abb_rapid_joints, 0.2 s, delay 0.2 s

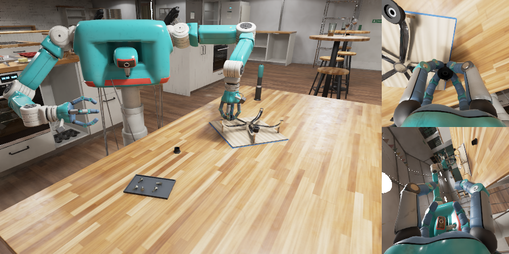R joints 20 42 -31 97 -45 57 -21, 403 -121 188, 0 100 0, -93 0 -37, 50, tips 0 -31 123, 32 0 123, 0 32 123, -32 0 124. L joints 51 87 -71 111 -95 67 4, 376 436 107, 0 0 -100, 83 -55 0, 17, tips 0 13 123, 13 0 122, 0 -18 123, -18 0 123. Torso joints 466. Base. Camera 1329 67 512, -89 18 -41, 20 98 0
T_ROB_R: MoveAbsJ [19.7,42.1,-30.6,96.6,-44.7,57.0,-21.2], vmax, fine, tool0;
T_ROB_R: g_MoveTo 49.6;
T_ROB_R: Set_thumb [0.0,-31.4,123.5];
T_ROB_R: Set_index [32.1,0.0,123.3];
T_ROB_R: Set_middle [0.0,31.6,123.3];
T_ROB_R: Set_ring [-31.9,0.0,123.8];
T_ROB_L: MoveAbsJ [50.9,86.9,-70.7,111.3,-95.1,66.5,3.6], vmax, fine, tool0;
T_ROB_L: g_MoveTo 17.4;
T_ROB_L: Set_thumb [0.0,12.7,122.6];
T_ROB_L: Set_index [12.9,0.0,122.4];
T_ROB_L: Set_middle [0.0,-18.1,122.9];
T_ROB_L: Set_ring [-17.9,0.0,122.6];
Set_torso [465.7];
Set_base [0.0,0.0,0.0];

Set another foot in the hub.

T_ROB_R: MoveAbsJ [19.7,42.1,-30.5,96.9,-44.9,56.9,-20.8], vmax, fine, tool0;
T_ROB_R: g_MoveTo 49.9;
T_ROB_R: Set_thumb [0.0,-31.5,123.5];
T_ROB_R: Set_index [32.2,0.0,123.2];
T_ROB_R: Set_middle [0.0,32.5,123.2];
T_ROB_R: Set_ring [-32.0,0.0,123.7];
T_ROB_L: MoveAbsJ [47.4,94.4,-70.6,100.6,-86.2,62.8,-15.0], vmax, fine, tool0;
T_ROB_L: g_MoveTo 2.5;
T_ROB_L: Set_thumb [0.0,2.5,117.3];
T_ROB_L: Set_index [-1.1,-1.0,114.4];
T_ROB_L: Set_middle [-1.0,-0.6,113.9];
T_ROB_L: Set_ring [-0.9,-1.0,114.6];
Set_torso [464.0];
